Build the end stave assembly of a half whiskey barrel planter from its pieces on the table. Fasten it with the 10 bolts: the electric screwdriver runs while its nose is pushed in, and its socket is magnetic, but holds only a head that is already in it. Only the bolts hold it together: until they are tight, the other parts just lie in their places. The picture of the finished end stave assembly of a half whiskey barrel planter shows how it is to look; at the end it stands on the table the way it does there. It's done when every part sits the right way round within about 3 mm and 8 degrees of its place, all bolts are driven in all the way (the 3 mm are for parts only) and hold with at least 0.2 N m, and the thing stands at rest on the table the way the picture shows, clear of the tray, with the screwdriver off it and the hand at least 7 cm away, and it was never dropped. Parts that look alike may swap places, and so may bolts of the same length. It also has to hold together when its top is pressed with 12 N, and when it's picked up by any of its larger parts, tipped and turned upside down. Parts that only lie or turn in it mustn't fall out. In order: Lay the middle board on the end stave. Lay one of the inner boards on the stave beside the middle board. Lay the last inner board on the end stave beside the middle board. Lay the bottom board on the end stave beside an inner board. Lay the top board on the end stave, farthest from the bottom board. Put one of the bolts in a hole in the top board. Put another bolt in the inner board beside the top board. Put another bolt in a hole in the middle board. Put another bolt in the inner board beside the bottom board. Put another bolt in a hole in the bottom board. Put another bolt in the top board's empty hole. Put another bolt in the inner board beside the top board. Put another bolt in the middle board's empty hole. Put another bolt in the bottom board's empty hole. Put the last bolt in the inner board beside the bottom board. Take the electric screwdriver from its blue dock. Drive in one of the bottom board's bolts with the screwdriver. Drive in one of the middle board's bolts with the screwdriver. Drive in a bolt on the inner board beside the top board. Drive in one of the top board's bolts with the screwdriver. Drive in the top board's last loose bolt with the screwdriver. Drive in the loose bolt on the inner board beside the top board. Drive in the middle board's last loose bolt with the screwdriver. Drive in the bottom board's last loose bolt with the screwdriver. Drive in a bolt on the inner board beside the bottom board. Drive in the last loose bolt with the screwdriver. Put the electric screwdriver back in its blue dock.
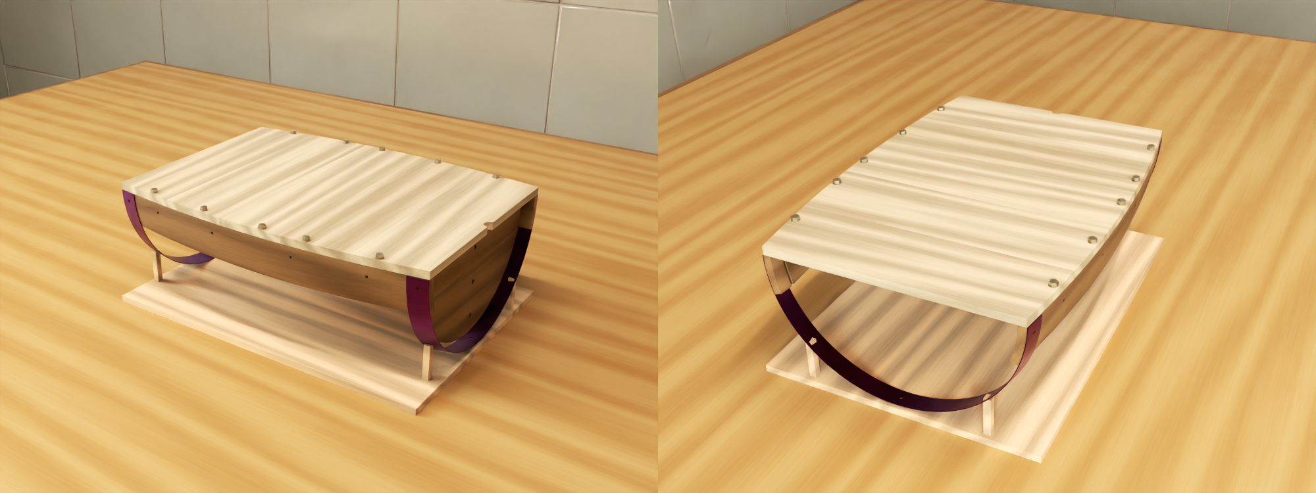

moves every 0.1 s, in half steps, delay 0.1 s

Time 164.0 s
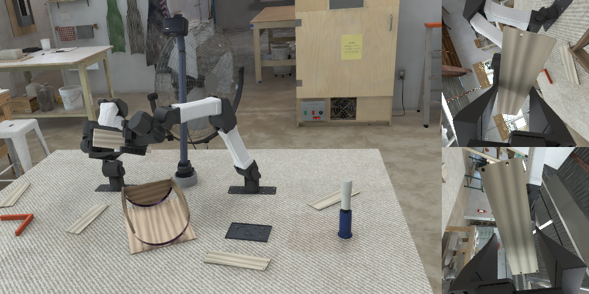C522 R395634613569468435506413549075 L399636616418525552492584447061

R466520530
R462522534
R467520531503500501500
R477516524 L502498499498498501500
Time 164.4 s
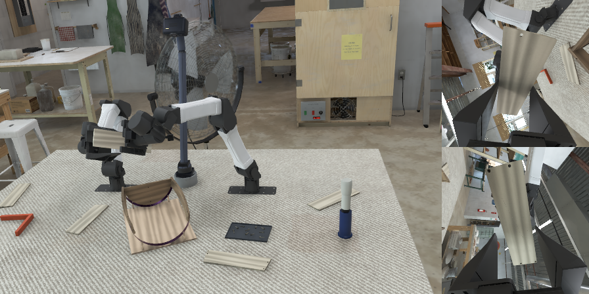C522 R390637617568468435506413549075 L399636616418525552492584447061

R486512512 L505504502491494496500
L513514500479488486500
L532536496464482472500
L552556490449478457500
